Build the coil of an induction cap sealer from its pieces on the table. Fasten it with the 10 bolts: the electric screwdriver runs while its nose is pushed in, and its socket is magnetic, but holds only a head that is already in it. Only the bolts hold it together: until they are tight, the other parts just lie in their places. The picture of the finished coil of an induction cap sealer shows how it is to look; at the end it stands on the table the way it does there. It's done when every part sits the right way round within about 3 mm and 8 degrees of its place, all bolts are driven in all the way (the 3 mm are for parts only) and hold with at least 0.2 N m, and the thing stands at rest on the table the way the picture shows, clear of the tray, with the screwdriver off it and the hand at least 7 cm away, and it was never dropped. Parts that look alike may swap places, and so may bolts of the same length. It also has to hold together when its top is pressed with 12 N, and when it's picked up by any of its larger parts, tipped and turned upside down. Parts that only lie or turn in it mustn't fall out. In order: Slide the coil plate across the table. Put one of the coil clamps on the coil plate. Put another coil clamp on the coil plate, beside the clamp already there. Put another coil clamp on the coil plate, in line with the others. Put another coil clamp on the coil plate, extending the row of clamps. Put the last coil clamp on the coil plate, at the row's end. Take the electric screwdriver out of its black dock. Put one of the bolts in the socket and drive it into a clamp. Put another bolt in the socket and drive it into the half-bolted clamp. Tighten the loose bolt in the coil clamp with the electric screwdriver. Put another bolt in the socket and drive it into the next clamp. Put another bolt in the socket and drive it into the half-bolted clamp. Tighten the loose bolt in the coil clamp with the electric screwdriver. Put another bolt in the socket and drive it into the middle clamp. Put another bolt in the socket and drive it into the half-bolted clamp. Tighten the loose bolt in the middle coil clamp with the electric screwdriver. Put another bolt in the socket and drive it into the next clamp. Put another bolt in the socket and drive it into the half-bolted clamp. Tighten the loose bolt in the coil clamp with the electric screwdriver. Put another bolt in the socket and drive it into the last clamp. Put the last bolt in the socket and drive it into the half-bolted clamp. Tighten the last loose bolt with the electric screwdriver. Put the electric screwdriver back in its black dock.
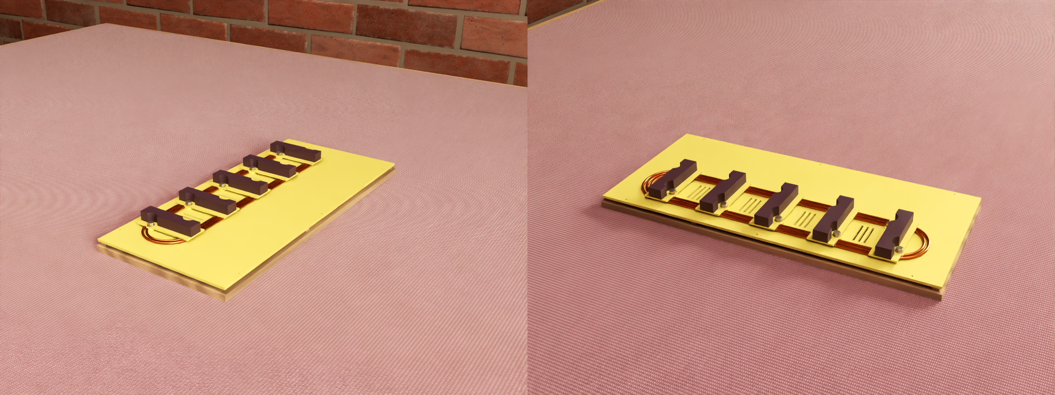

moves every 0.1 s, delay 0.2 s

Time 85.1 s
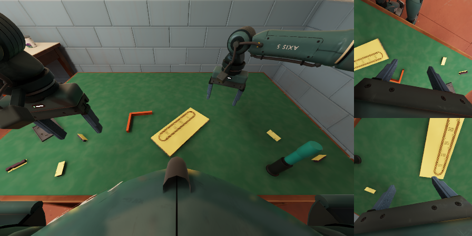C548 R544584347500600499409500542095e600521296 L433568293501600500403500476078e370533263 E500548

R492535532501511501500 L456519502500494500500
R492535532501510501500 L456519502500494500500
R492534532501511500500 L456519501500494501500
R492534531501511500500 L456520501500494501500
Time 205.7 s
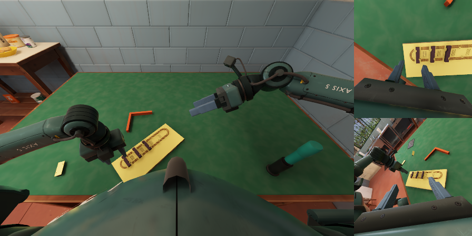C548 R511567318413550500525543587079e622540276 L443608294500600502588499547046e374563264 E500548

L500498499499503500500
hold
L500500500500500500500
hold
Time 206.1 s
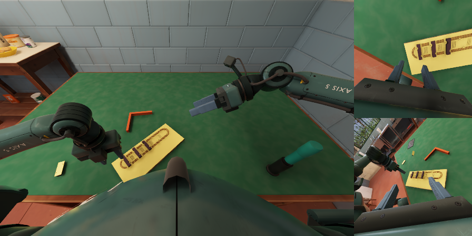C548 R511567318413550500525543587079e622540276 L442606292500600501593499536046e373561263 E500548

hold
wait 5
B500502500
B500505500
B500510500
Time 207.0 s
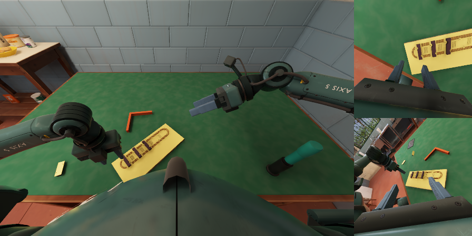C548 R511567318413550500525543587079e622540276 L442606292500600501593499536046e373561263 E500548

B500515500
B500519500
B500523500
B500527500
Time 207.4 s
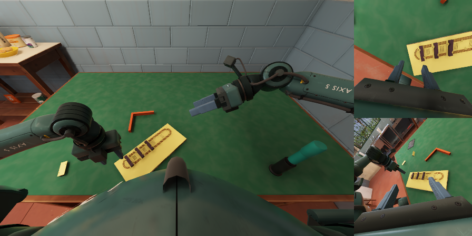C548 R514565322413549501525543587079e624538279 L444604296500600501593500536046e375559267 E500548

B500530500
B500532500
B500534500
B500536500
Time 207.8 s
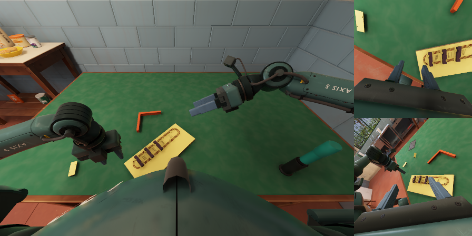C548 R509563320413550500525543587079e620537279 L440602295500600501593499536046e372558265 E500548

B501537500
B501537500
B500538500
B500537500
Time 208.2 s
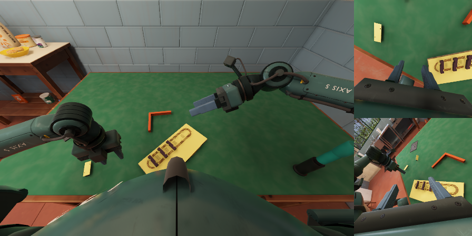C548 R511565320413550501526543587079e621539278 L441604295500600501594499535046e372560266 E500548

R500500500 B500535500
B500533500
B500531500
B500528500
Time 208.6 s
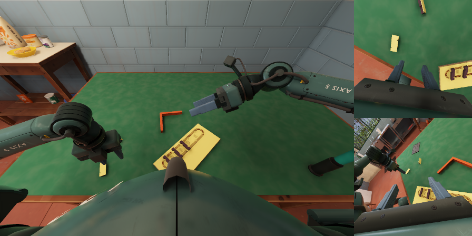C546 R506563324413550499524543587079e617536283 L437602297500600501593499537046e368558267 E500548

B500525500
B500521500
B500517499
B500513500
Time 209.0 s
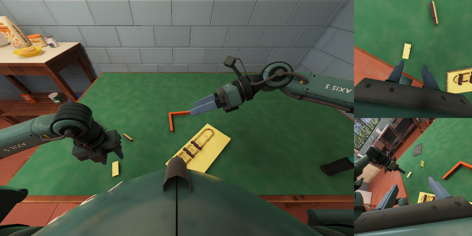C548 R511568322413550501525543587079e622541280 L442607297500600501593499536046e373562267 E500548

B500509500
hold
hold
hold
